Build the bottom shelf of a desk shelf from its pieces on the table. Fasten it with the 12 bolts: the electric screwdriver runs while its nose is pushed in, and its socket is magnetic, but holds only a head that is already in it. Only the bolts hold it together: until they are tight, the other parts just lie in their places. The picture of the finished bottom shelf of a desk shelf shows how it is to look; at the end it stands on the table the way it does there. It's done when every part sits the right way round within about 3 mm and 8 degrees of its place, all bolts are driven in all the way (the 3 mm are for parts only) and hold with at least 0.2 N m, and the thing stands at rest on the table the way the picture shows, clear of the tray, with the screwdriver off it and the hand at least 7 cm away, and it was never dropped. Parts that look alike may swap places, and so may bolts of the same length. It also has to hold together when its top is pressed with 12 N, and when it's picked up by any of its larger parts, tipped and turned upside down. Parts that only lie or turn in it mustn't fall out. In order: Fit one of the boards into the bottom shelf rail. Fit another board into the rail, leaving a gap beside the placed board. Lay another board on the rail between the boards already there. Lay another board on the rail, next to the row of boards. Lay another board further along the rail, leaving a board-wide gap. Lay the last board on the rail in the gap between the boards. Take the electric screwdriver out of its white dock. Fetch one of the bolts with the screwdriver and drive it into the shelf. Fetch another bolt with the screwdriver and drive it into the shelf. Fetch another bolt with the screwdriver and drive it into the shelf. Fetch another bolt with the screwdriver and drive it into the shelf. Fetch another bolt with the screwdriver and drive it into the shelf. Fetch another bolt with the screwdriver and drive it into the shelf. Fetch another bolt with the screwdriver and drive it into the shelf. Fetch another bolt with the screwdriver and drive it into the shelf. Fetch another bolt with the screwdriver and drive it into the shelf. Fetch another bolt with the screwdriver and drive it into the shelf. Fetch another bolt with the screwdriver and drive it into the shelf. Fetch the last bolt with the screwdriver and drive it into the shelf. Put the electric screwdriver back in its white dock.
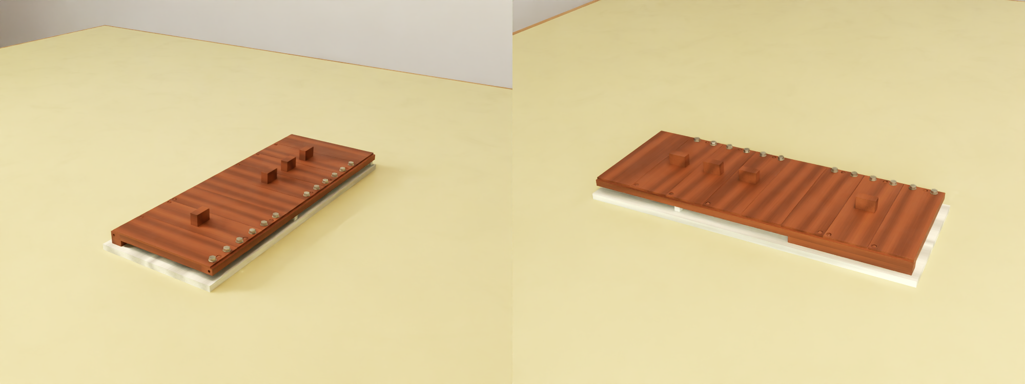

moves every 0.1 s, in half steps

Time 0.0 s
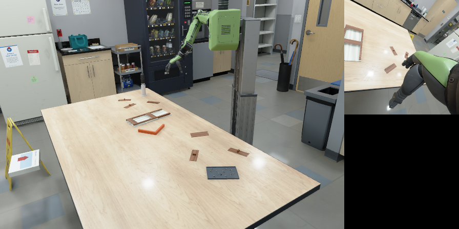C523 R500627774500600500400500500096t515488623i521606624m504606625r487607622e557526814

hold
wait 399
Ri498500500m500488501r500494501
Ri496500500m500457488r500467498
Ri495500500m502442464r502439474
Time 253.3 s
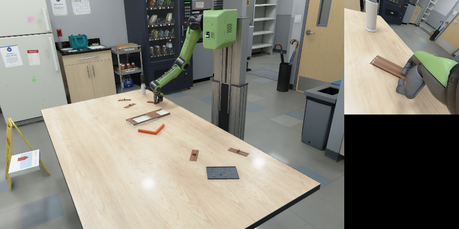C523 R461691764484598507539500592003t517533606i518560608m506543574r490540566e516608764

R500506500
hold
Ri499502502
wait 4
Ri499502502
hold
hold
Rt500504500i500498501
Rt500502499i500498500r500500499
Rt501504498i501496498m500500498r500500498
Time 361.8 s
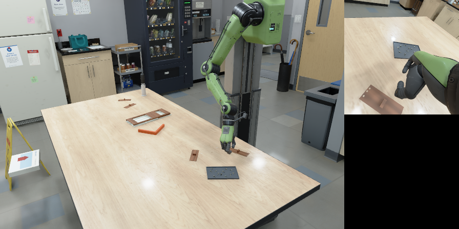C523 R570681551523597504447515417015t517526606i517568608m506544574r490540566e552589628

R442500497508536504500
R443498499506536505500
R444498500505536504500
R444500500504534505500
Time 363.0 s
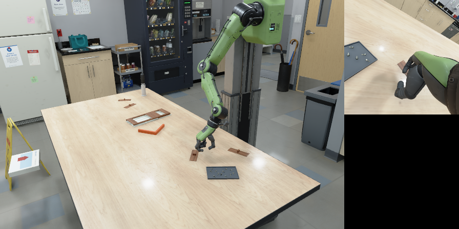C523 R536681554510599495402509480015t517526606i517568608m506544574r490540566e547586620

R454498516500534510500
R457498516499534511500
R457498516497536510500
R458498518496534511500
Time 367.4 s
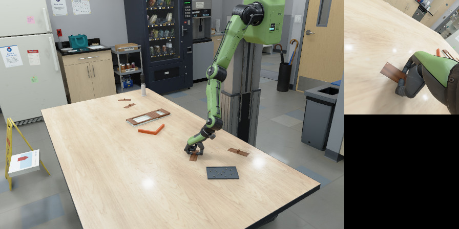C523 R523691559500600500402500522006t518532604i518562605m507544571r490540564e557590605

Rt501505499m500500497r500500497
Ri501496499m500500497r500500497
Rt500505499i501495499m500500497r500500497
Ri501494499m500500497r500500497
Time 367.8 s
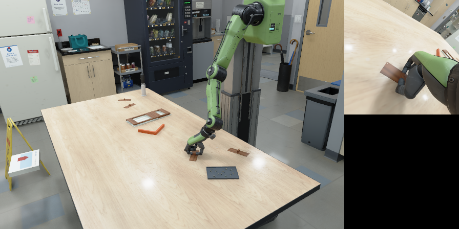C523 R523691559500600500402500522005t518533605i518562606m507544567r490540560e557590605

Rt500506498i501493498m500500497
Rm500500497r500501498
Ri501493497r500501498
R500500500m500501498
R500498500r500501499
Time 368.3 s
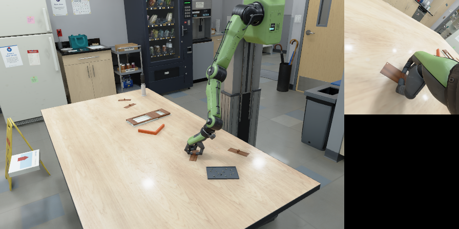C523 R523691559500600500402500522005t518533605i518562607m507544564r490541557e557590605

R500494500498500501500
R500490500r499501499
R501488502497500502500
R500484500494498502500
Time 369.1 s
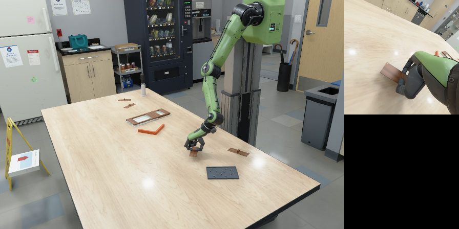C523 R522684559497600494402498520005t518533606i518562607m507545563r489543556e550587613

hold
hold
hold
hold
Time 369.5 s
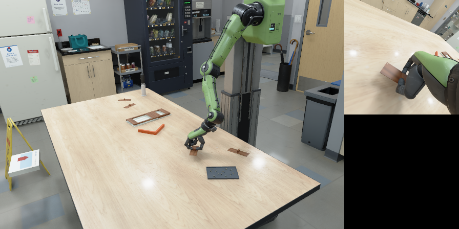C523 R523683559497600493402498520005t518533606i518562607m507545563r489544556e550587614

hold
hold
hold
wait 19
Ri501492497
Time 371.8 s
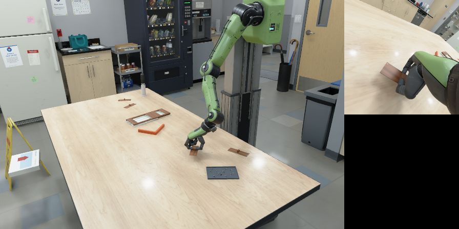C523 R523683559497600493402498520005t518533606i518562607m507545563r489544556e550587614

hold
hold
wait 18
Ri502493496
hold
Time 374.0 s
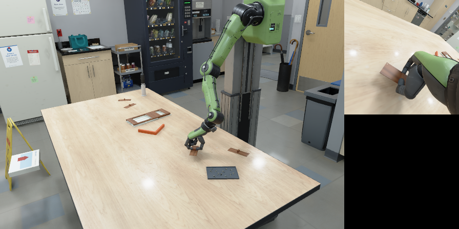C523 R523683559497600493402498520005t518533606i518561607m507545563r489544556e550587614

hold
hold
hold
Rt500506498
hold
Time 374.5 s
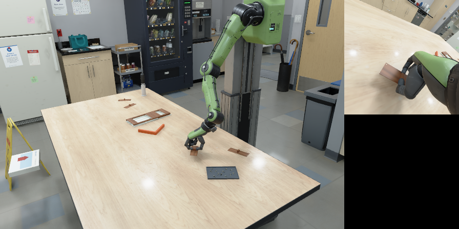C523 R523683559497600493402498520005t518533606i519561607m507545563r489544556e550587614

hold
hold
R500496500
R500488500500500503500
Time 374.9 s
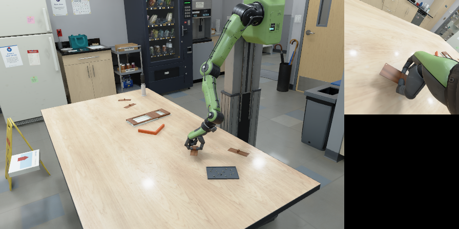C523 R523683559497600493402498520005t517533606i519561607m507545563r489544556e550587614

R500478500
R501470502498500504500
R497470500498496504500
R488478494500488503500t501506498
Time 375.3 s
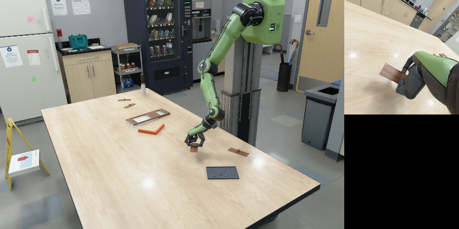C523 R522678559494599492402495519005t517533606i519561607m507545563r489544556e546585616

R480490488502480499500
R483500491502470496500
R486506495504466495500
R490508500505464494500
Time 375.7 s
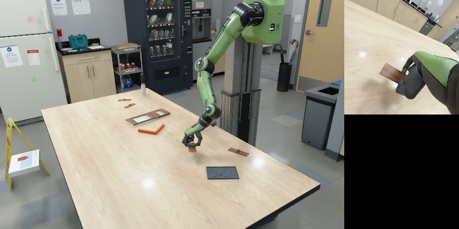C523 R519677558497600493400497500005t518533606i519561607m507545563r489544556e542582618

R493506501505464496500
R494504502505464496500
R493504501504462495500
R494504502505462496500
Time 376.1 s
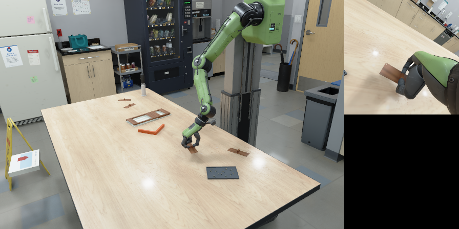C523 R517678558502600496404501473005t518533606i519561607m507545563r489544556e538579621

R495504504503464498500
R495502504503464498500
R496502505503464498500
R498500504503464498500
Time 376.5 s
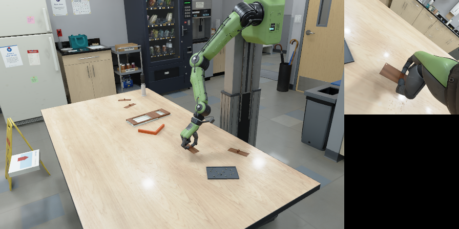C523 R516679559504600500413503451005t518533606i519561607m507545563r489544556e535577623

R499500506502464499500
R499500508502462499500
R499500508502462499500
R499498508502464499500t501506498
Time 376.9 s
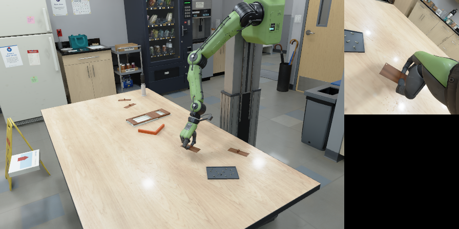C523 R516679560504600503431505427005t518533606i519561607m507545563r489544556e532574625

R500498510500464500500
R501496512500464500500
R504496512499464498500
R504496512499464498500
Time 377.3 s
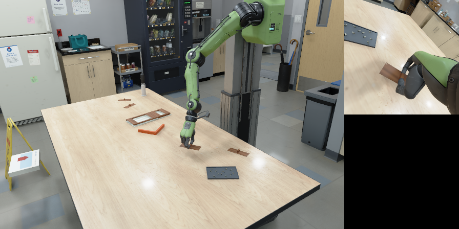C523 R516678562504600504450505414005t518533606i519561607m507545563r489544556e530571627

R503496513497462500500
R504494515497462500500
R504494515497466500500
R504494515497472500500
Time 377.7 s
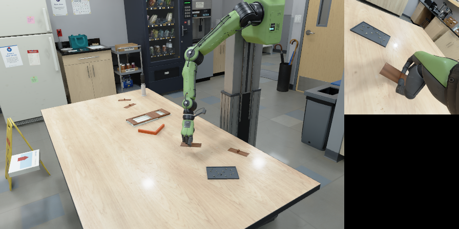C523 R517678565503600503475504403005t518533606i519561607m507545563r489544556e528569628

R503496510497480500500
R502498506498490501500
Rt501506498
R500500500500500500500
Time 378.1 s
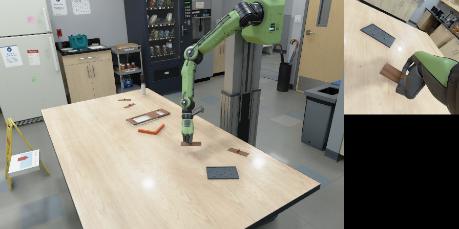C523 R517677567502600502487502401005t518533606i519561607m507545563r489544556e528568629

hold
hold
hold
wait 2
B493500500
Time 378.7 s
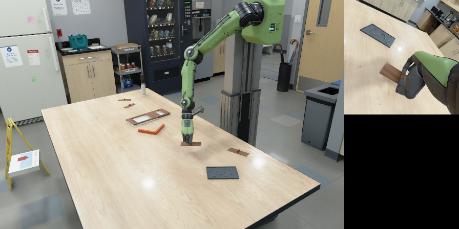C523 R517677566502600502487502401005t518533606i519561607m507545563r489544556e528568629

B480500500
R500498503 B464500500
B452500500
B445500500
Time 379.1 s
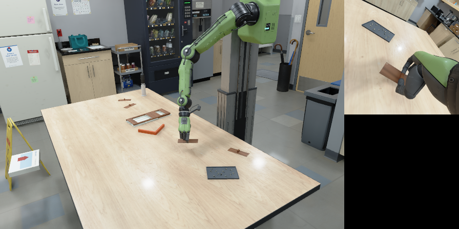C523 R512677578502600502487503401005t518533606i519561607m507545563r489544556e522568641

B443500500
Ri500493496 B448500500
B458500500
B473500500
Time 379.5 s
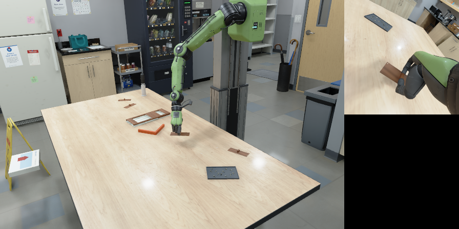C523 R502677598502600502487502401005t518533606i518561607m507545563r489544556e513568660

Rt501507497 B489500499
R502500499 B498500493
R494502505503502500500 B501500483
R479504522504506499500 B501500470
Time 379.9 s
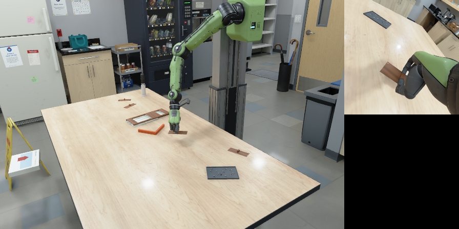C523 R499677603502600503485503401005t518533606i518561607m507545563r489544556e511568665

R467504536503508498500 B500500459
R465504543503510498500 B500500448
R469504539503510498500 B500500439
R474504535503508498500 B500500432
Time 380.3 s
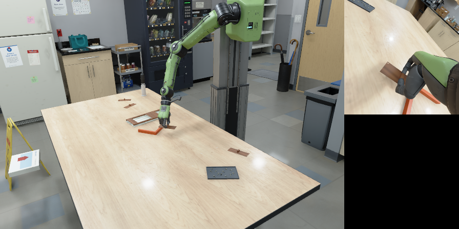C523 R482678628505600504465506407005t518533606i518561607m507545563r489544556e508567681

R481504530502506499500 B500500426
R486504528502506499500 B500500422
R490504526502506499500 B500500420
R494502518 B500500419
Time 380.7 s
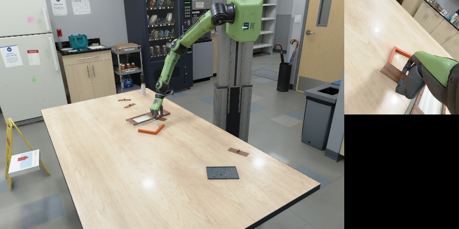C523 R469679665507600504441508419005t518533606i518561607m507545563r489544556e508567705

R497500510500502500500 B500500420
R502500499 B500500423
R503500490 B500500428
R502498483498496501500 B500500434
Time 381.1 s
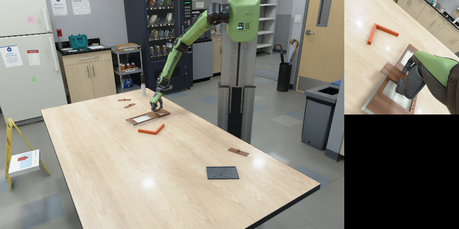C523 R466679698508600502424508435005t518533606i518561607m507545563r489544556e514567727

R502496476500494503500 B500500442
R501496469500494503500 B500500452
R501496462500494503500 B500500462
R500494454500492503500 B500500474
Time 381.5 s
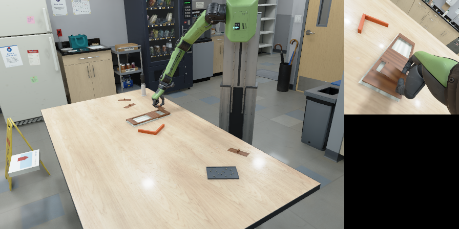C523 R468678713507600501418506444005t518533606i518561607m507545563r489544556e520567740

R499494450498490504500 B500500486
R499494447498490504500
R500494452498492504500
R501496466500494503500
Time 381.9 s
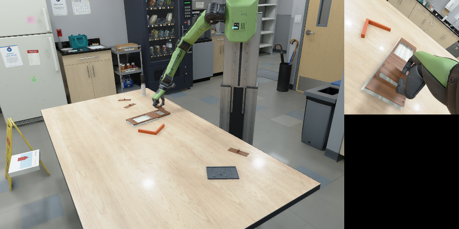C523 R469677707504600500419503441005t518533606i518561607m507545563r489544556e520568741

R501498482500496503500
hold
R500500500500500500500t500506497
hold
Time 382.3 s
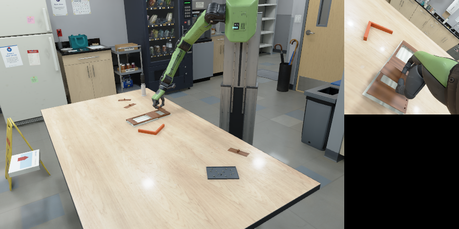C523 R469677704503600500421502439005t518533606i518561607m507545563r489544556e520568740

hold
hold
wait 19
Rt499506497
hold
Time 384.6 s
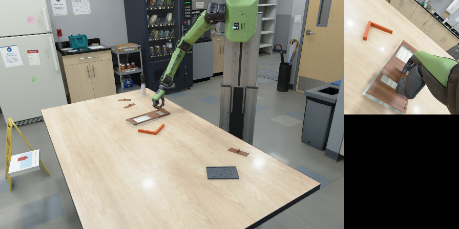C523 R469677704503600500421502439005t518533606i518561607m507545563r489544556e520568740

hold
Rt500506498
hold
hold
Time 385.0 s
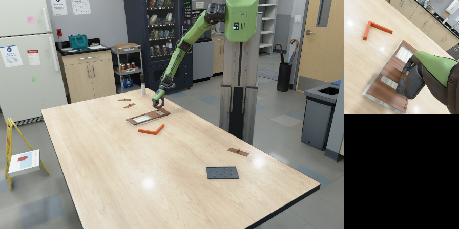C523 R469677704503600500421502439005t517533606i518561607m507545563r489544556e520568740

hold
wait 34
Rt501507497
hold
hold
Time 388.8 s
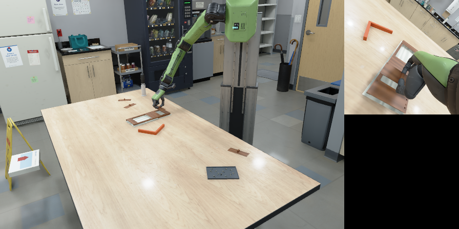C523 R469677704503600500421502439005t518533606i518561607m507545563r489544556e520568740

hold
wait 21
R500504500t500506498i501494497
R501516504500496503500t500505498
R502526506499492506500i501495497
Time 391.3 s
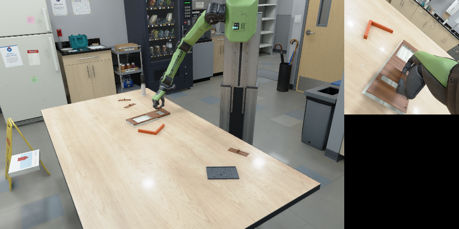C523 R469679704501600500422501438005t517533606i518561607m507545563r489544556e521569740

R501528504t500504498
R501524502500498503500i501495498
R500518500500500503500
R500514500t500504499
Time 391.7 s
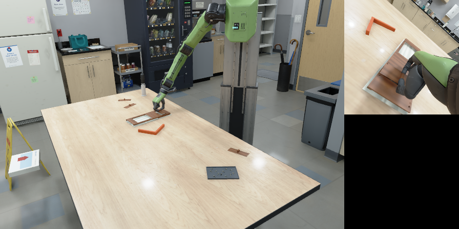C523 R469684705499600499423499436005t517533606i518561607m507545563r489544556e523575735

hold
Ri501496498
hold
hold
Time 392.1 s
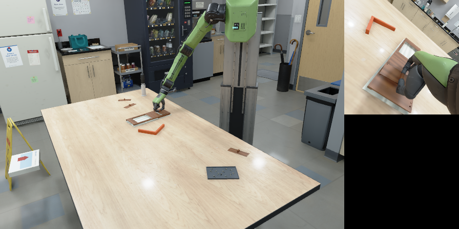C523 R469684705499600499423498436005t517532606i519561607m507545563r489544556e524576735

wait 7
Rt501503499
hold
hold
hold
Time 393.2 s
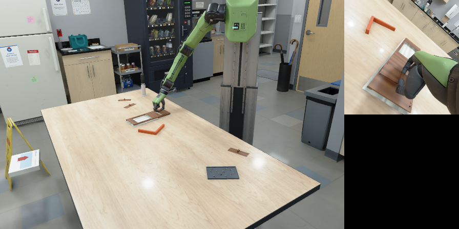C523 R469684705499600499423498436005t518532606i519561607m507545563r489544556e524576735

hold
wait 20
Ri500496498
hold
hold
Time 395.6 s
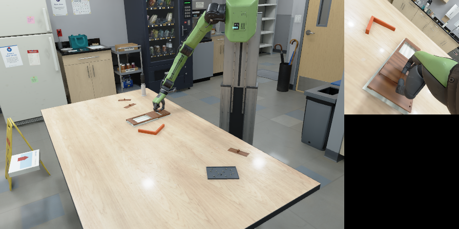C523 R469684705499600499423498436006t518532606i518561607m507545563r489544556e524576735

hold
hold
hold
hold
hold
hold
hold
hold
hold
hold
hold
hold
hold
hold
Rt500504498
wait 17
R500500500500502500500
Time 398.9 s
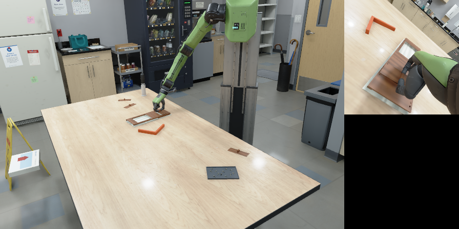C523 R469684705499600499423498436005t518532606i518561607m507545563r489544556e524576735

R499504498499506498500
R499506498498508497500
hold
R500502500
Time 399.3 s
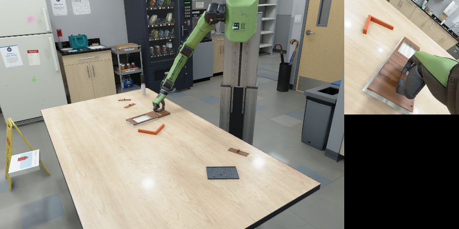C523 R468685705500600498420499440005t518532606i518561607m507545563r489544556e524576734

R500502500500500500500
hold
hold
R499500498
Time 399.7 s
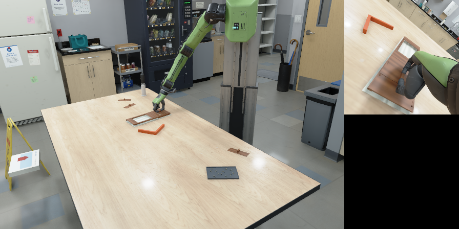C523 R468685705499600498420498440005t518532606i518561607m507545563r489544556e524577733

hold
R502502499
hold
R503500500
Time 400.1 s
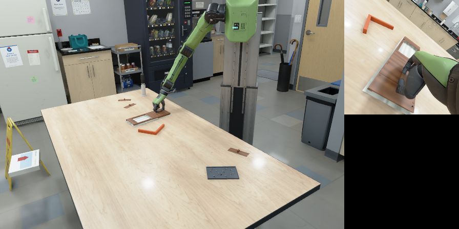C523 R468686705499600498420498440004t518533606i518560607m507545563r489544556e524577733

Rt501504499
R501500502t500504499
hold
hold
